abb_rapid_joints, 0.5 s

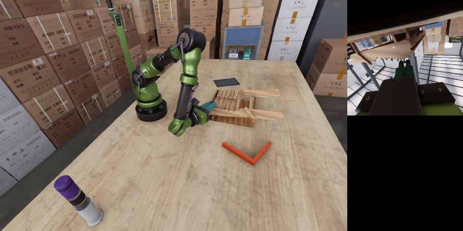R joints 58 54 -25 131 33 142 -58, 240 -211 86, 95 30 0, -30 95 1, 6. Camera -134 -724 504, 27 76 -60, 91 -40 -10
MoveAbsJ [57.8,54.0,-25.4,131.1,32.5,142.3,-57.6], vmax, fine, tool0;
g_MoveTo 6.1;

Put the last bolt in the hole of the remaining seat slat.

MoveAbsJ [58.0,54.7,-25.1,130.7,32.7,142.1,-58.0], vmax, fine, tool0;
g_MoveTo 0.0;
